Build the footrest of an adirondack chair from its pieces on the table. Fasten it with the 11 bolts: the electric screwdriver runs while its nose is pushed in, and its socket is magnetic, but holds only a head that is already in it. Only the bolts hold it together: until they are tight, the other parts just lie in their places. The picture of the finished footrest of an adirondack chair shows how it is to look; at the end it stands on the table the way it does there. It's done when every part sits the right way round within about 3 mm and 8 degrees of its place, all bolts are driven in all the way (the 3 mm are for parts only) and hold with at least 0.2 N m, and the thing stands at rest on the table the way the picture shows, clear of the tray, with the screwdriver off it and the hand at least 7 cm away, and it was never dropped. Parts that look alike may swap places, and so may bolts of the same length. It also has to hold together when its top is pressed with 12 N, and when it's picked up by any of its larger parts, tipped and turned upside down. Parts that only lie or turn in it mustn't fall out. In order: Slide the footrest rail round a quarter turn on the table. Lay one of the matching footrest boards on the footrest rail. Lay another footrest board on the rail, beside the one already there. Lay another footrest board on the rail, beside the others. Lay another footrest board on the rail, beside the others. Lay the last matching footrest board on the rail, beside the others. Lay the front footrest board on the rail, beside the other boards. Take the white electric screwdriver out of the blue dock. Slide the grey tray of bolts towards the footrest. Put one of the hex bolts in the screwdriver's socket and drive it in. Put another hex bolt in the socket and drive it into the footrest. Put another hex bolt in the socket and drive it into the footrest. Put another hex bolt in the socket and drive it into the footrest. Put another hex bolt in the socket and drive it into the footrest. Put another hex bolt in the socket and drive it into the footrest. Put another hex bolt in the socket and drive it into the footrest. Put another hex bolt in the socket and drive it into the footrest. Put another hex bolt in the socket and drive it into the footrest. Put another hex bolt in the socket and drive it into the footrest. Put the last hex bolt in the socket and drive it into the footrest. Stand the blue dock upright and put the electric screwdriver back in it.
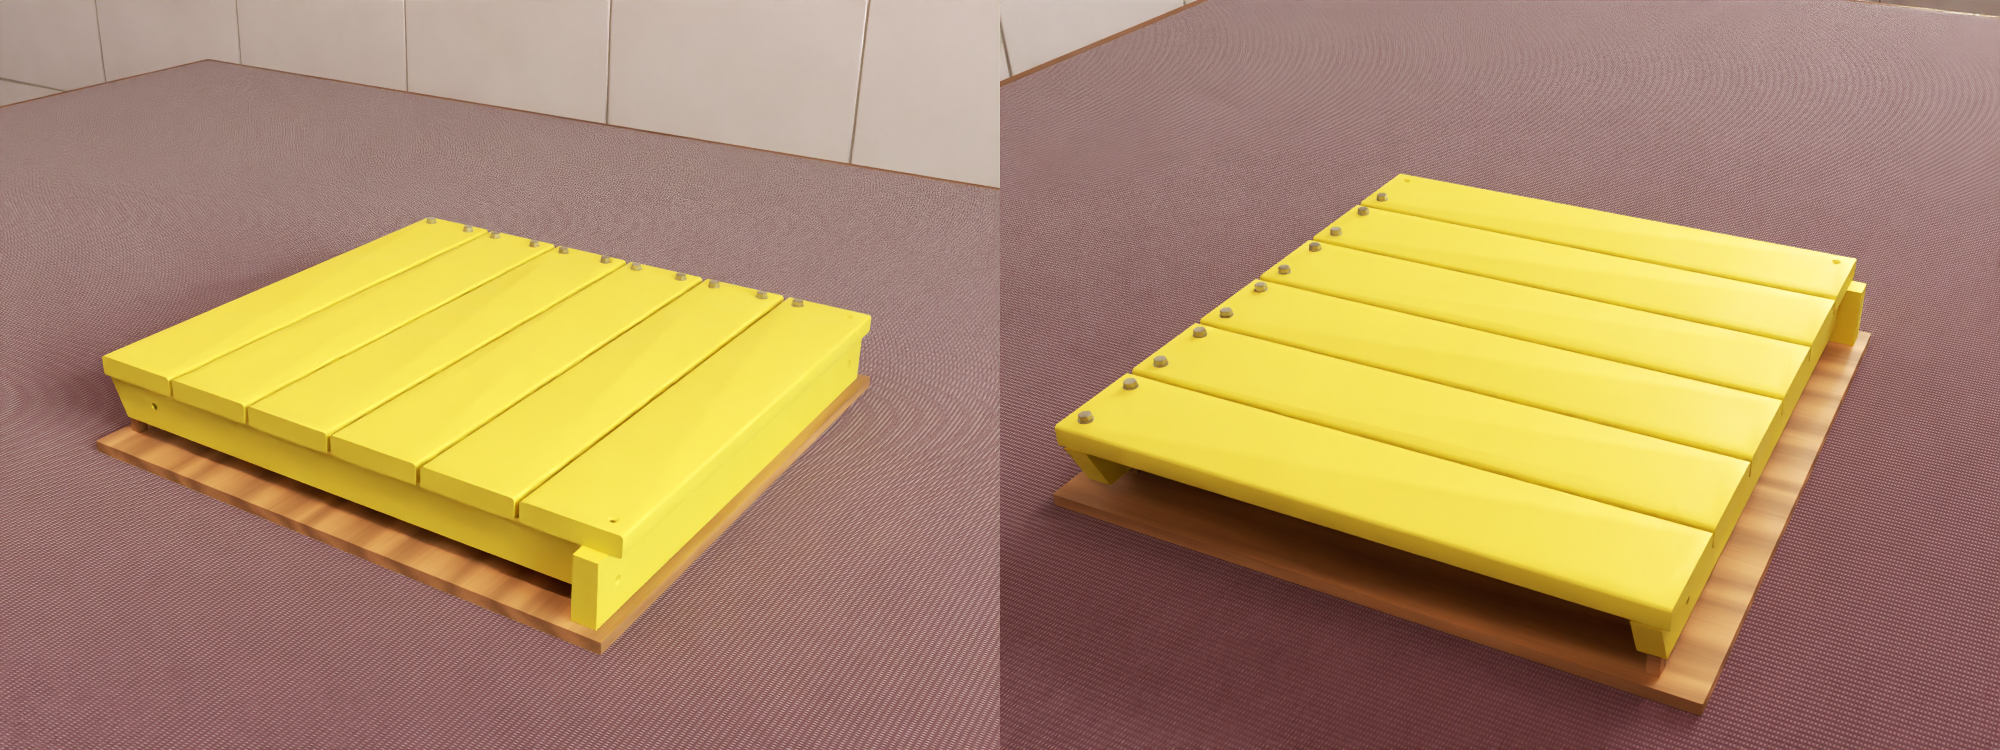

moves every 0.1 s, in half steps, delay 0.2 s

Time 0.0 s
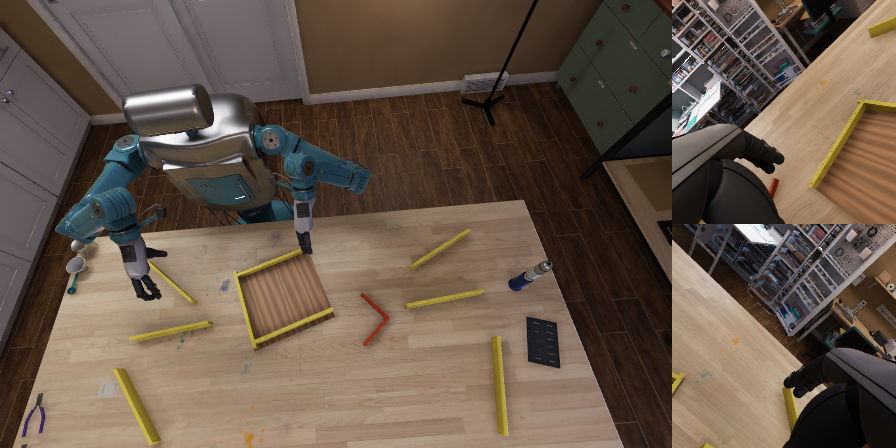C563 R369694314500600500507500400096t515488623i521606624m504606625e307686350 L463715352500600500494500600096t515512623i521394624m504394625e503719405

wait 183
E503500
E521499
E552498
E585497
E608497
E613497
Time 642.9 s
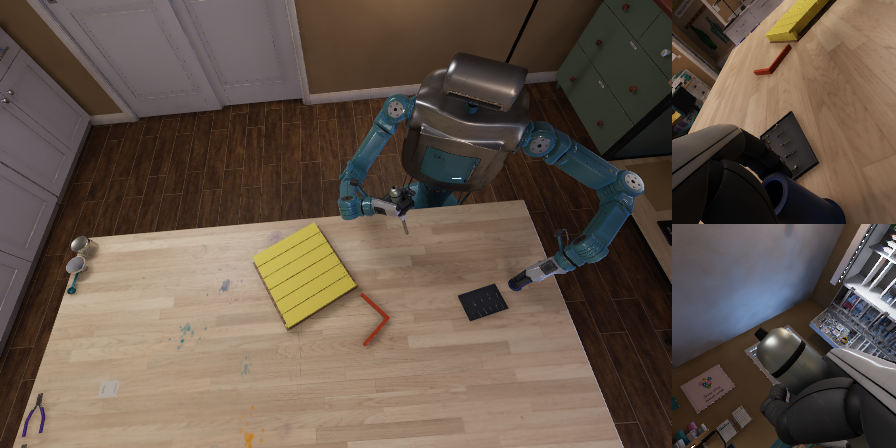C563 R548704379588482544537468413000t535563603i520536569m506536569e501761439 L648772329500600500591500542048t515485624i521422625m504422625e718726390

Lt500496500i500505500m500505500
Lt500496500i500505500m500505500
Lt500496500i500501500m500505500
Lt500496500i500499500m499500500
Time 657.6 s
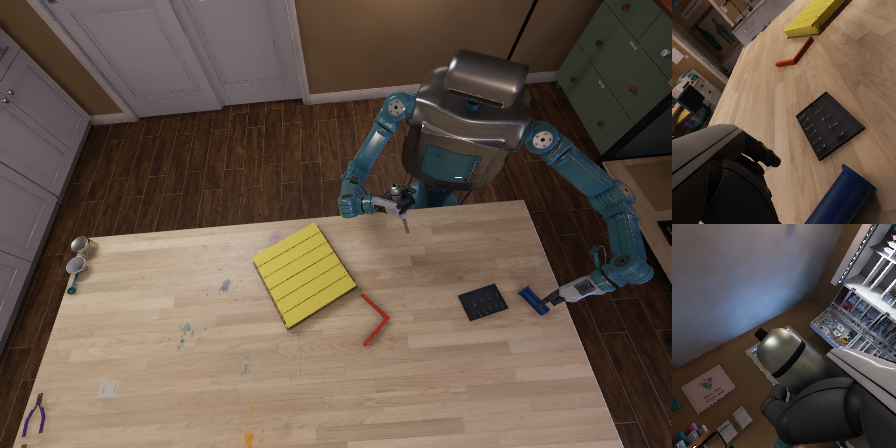C563 R549699379588482544537468413000t535563603i520536569m505536569e506756438 L662759311498600499591502541072t515513623i516394624m506456575e709728383

R498482496 L499484498502500499500e483492497
Re511494495 L499498498
hold
hold
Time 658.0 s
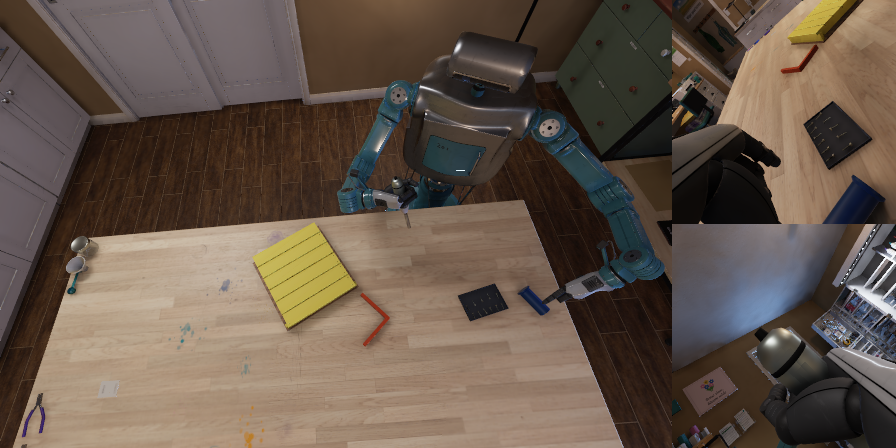C563 R548693379588482544537469413000t535563603i520536569m505536569e510751437 L662754311498600500591502541072t515513623i516394624m506456575e706726383

R501496502
hold
hold
hold
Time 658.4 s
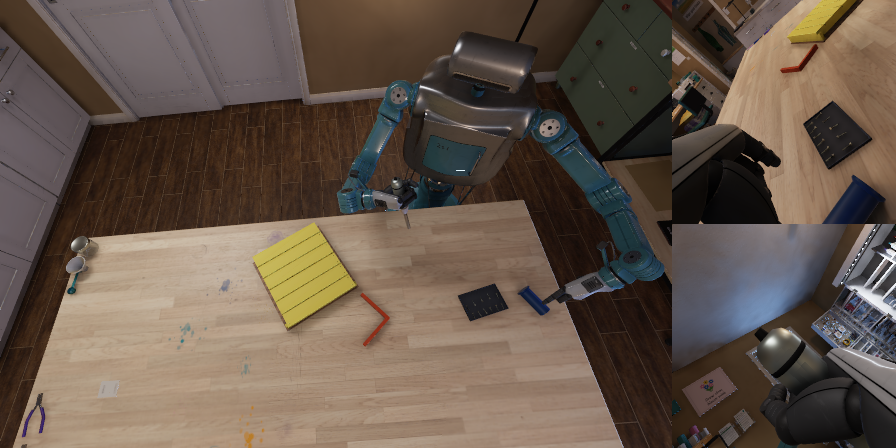C563 R548693379588482544537468413000t535563603i520536569m505536569e511751437 L662754310498600500591501541072t515513623i516394624m506456575e706726382

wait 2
B500499500
B501491499
B502477498
L496498502 B502462496
B503451495
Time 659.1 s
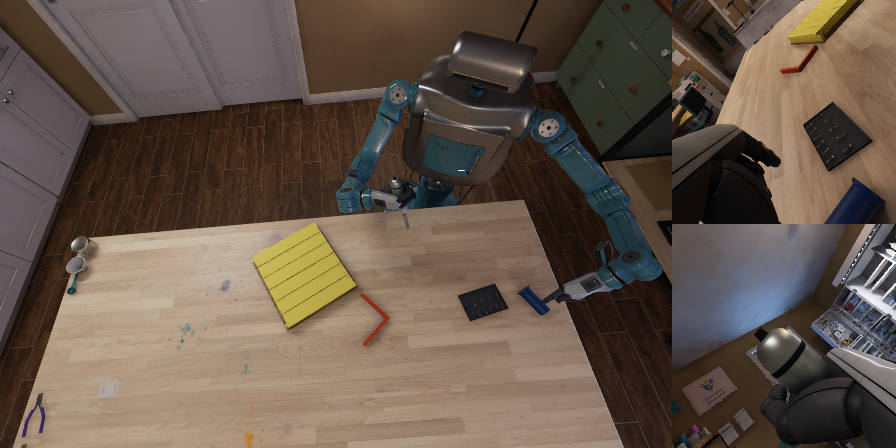C563 R545693380588482544537469413000t535563603i520536569m505536569e506751438 L658754311498600500591502541072t515513623i516394624m506456575e701726383

B503446495
B503449495
B503458496
R504498500 B502472497
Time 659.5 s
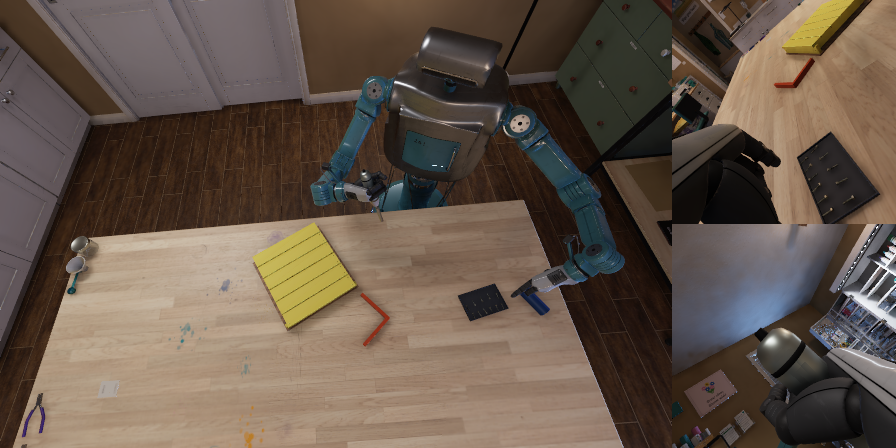C563 R518693389589482542536468412000t535563603i520536569m505536569e485751447 L631754319499600500592501540072t515513623i516394624m506456575e679726389

B501488499
B502494499
B507488498
B513476496
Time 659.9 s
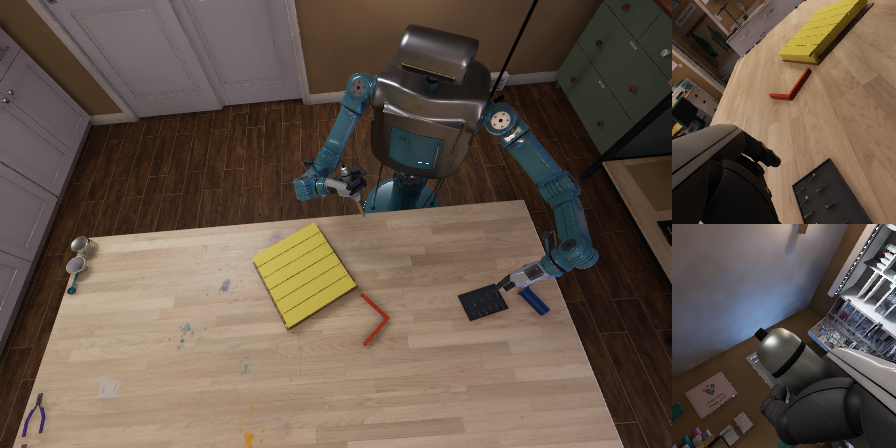C563 R513693391589482542535469412000t535563603i520536569m505536569e476751450 L625754320498600500592501539072t515513623i516394624m506456575e670726391

B518464494
B522455493
B525449492
B527445491
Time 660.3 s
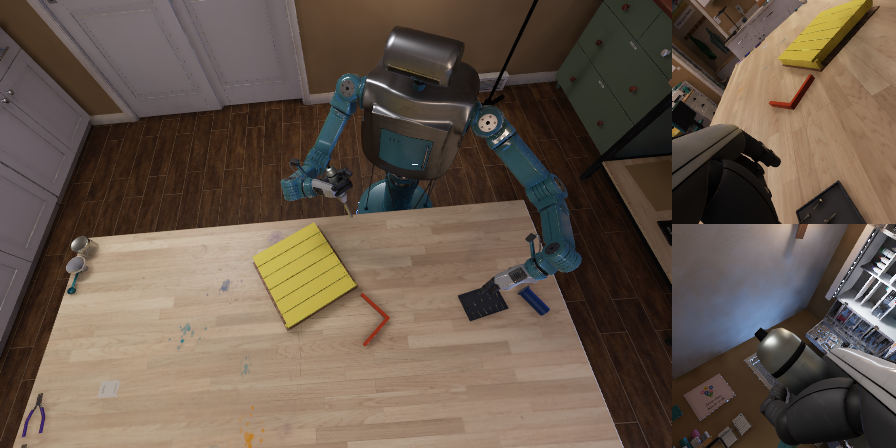C563 R496693390590482541534469411000t535563603i520536569m505536569e460751450 L606754318498600500593502538072t515513623i516394624m506456575e653726388

B529443491
B529443491
B527445492
B524450493
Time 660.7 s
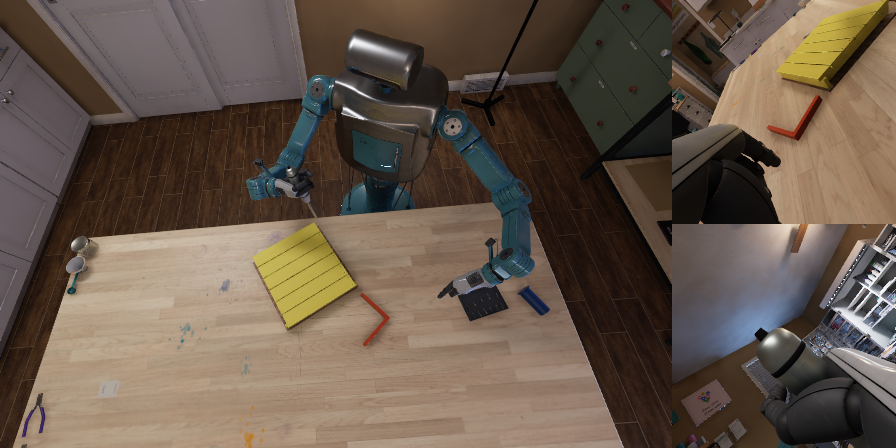C563 R465693391591482538531468410000t535563603i520536569m505536569e431751451 L574754315499600500594501535072t515513623i516394624m506456575e623726384

B521457493
B517466494
B513476496
B507486498
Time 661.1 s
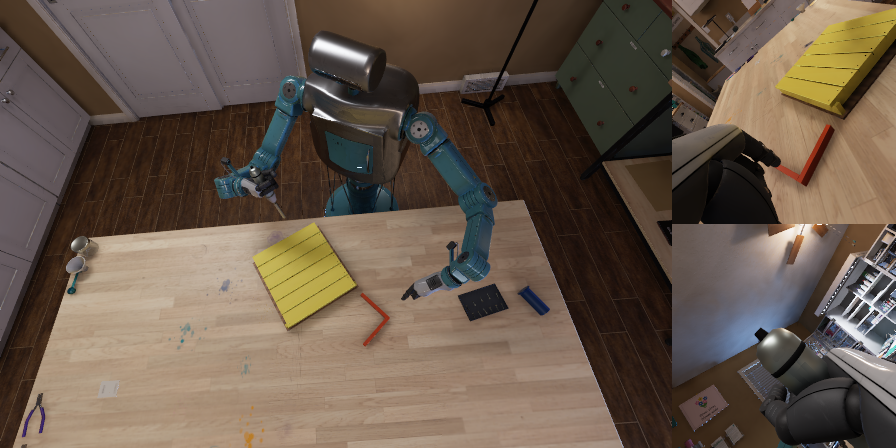C563 R441693392592482536529468410000t535563603i520536569m505536569e409751453 L548754314499600500594501533072t515513623i516394624m506456575e599726382

hold
hold
Rm501510488
hold
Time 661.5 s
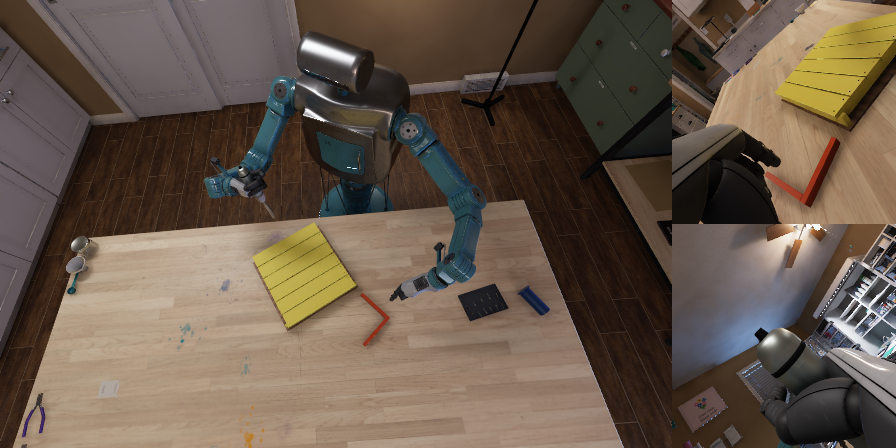C563 R437693392592482536529468410000t535563603i520536569m505536569e405751454 L544754314499600500594501533072t515513623i516394624m506456575e594726382

hold
hold
Rm500510488
hold
hold
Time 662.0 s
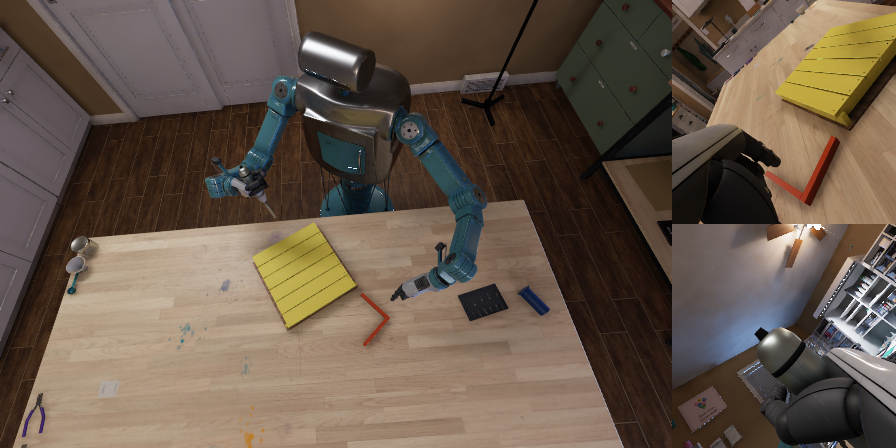C563 R437693392592482536529468410000t535563603i520536569m506536569e405751454 L544754314498600500594501533072t515513623i516394624m506456575e595726382

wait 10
E507500
E530503
E562506
E591508
E604509
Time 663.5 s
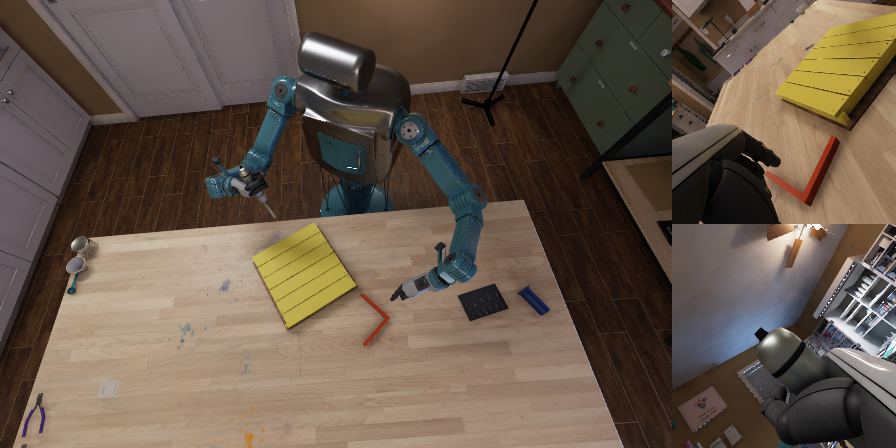C563 R437693392592482536529468410000t535563603i520536569m506536569e405751454 L544754314498600500594501533072t515513623i516394624m506456575e595726382

Rm500510487 E597509
E570506
hold
hold
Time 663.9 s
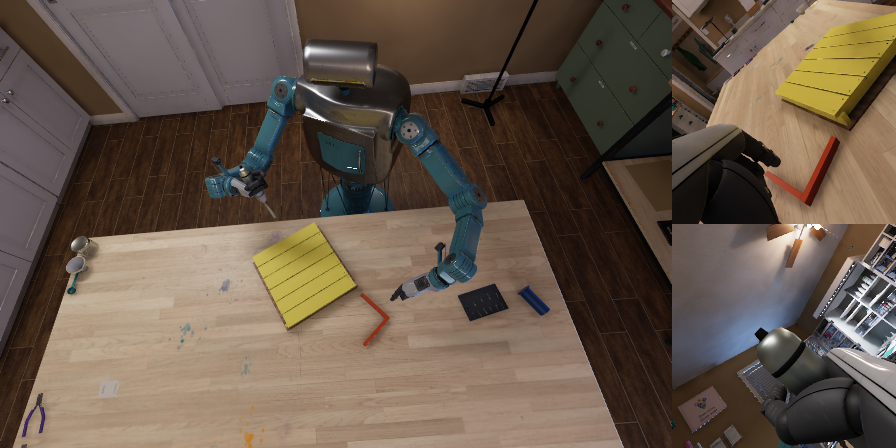C563 R437693392592482536529468410000t535563603i520536569m505536569e405751454 L544754314498600500594501533072t515513623i516394624m506456575e595726382

hold
hold
hold
hold
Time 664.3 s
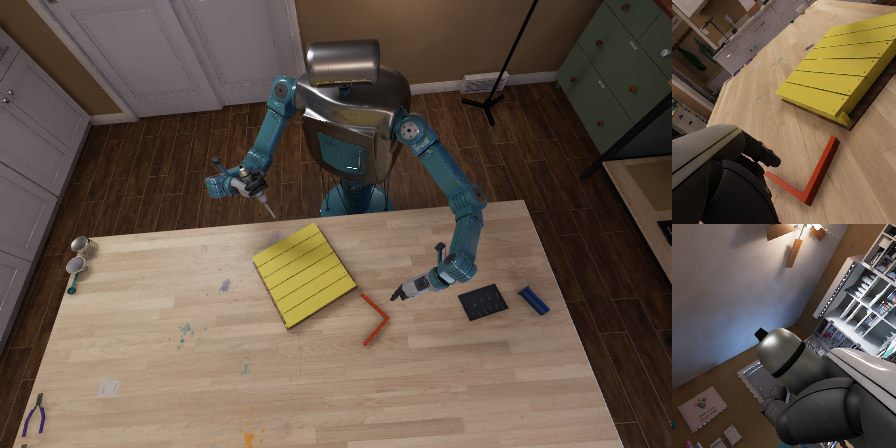C563 R437693392592482536529468410000t535563603i520536569m505536569e405751454 L544754314498600500594501533072t515513623i516394624m506456575e595726382

Ri502508487
hold
hold
hold
hold
hold
hold
Ri501509488
Rm500510488
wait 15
Ri502509488
hold
hold
hold
hold
hold
Rm501510488
hold
hold
hold
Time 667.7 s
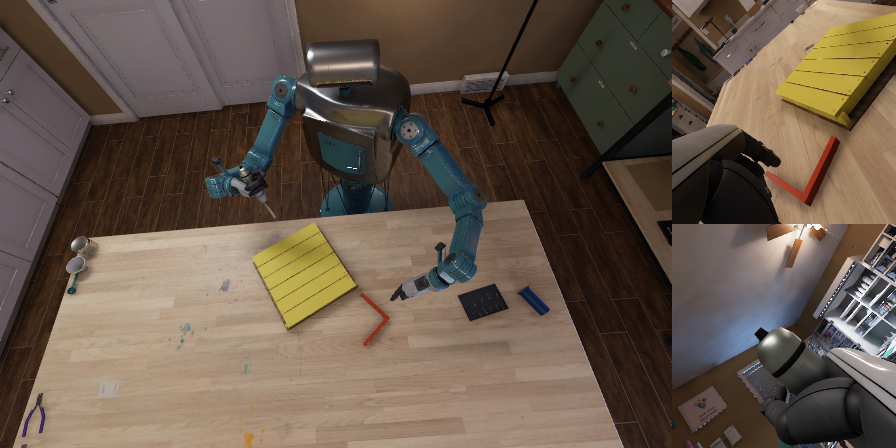C563 R437693392592482536529468410000t535563603i520536569m506536569e405751454 L544754314498600500594501533072t515513623i516394624m506456575e595726382

hold
Rm500510488
hold
hold
hold
Ri501509488
hold
hold
hold
hold
hold
hold
Rm500510488
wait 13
R504500500i502509489 L502500500500498500500t500489502i500505502
R512504500498498498500 L508502502500492500500t500484502i500510502
R524512500498494496500 L516504504500484500500t500485498i500511501
R536520498498490494500 L526504508500476500500t500488493i500512498
R550528497498488490500e524516500 L536506510500466500500t500489486i500511492
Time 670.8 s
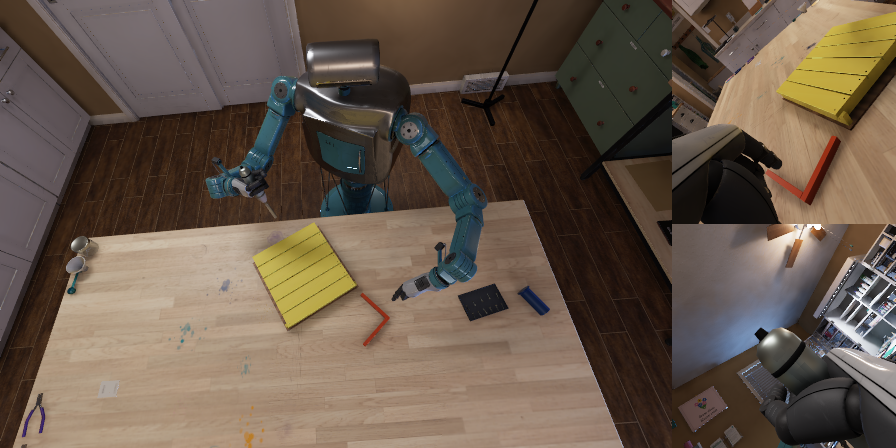C563 R440695392591481538530467410000t535563603i520537570m505536569e407752453 L546754314499600500592501538052t515498624i516404626m506456575e597726383

R564534499496484486500i501509488e522516506 L546508512498456500500t500490485i500512484
R572540499496482484500e530516502 L554508515498450500500t501490489i501511485
R576544497496480484500 L558510517498446500500t501488495i501510491
R578546495496480484500 L558510517500444500500t501490498i501510497e545476554
